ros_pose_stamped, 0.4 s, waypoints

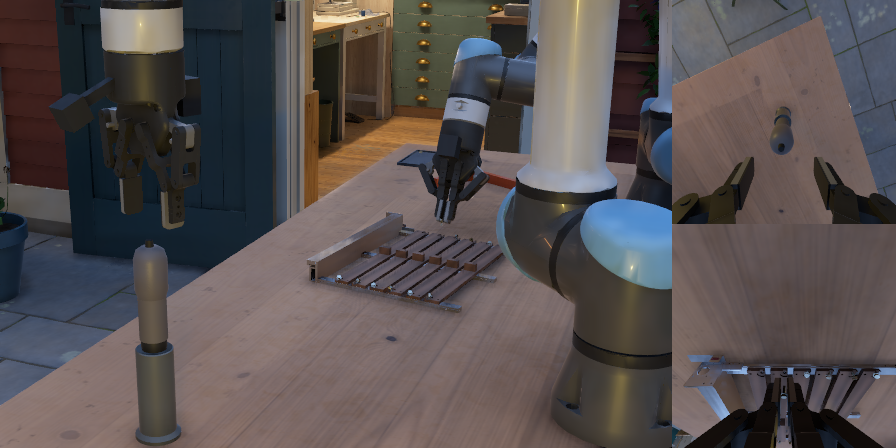R 408 -124 57, 6 39 -92, -99 14 0, 6. L 511 643 256, 0 0 -100, 92 -39 0, 63. Camera 13 1418 513, 35 -89 -29, -93 -37 1
right_pose: {position: {x: 0.4083, y: -0.1244, z: 0.0567}, orientation: {x: -0.641, y: 0.740, z: 0.132, w: 0.155}}
right_gripper: {position: 0.0060}
left_pose: {position: {x: 0.5111, y: 0.6427, z: 0.2556}, orientation: {x: -0.834, y: -0.552, z: 0.001, w: 0.002}}
left_gripper: {position: 0.0626}

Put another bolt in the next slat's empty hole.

right_pose: {position: {x: 0.4089, y: -0.1244, z: 0.0531}, orientation: {x: -0.640, y: 0.741, z: 0.132, w: 0.154}}
right_gripper: {position: 0.0001}
left_pose: {position: {x: 0.5112, y: 0.6425, z: 0.2556}, orientation: {x: -0.834, y: -0.552, z: 0.001, w: 0.002}}
